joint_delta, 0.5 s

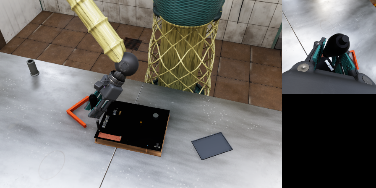R joints 116 35 36 110 62 72 -45, 773 -330 955, 38 -52 -76, -81 -59 0, 29. Torso joints 735. Base. Camera 1412 -43 1762, -68 -11 -73, -15 99 0

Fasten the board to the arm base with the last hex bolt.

R496495501498500500503490 B500500500
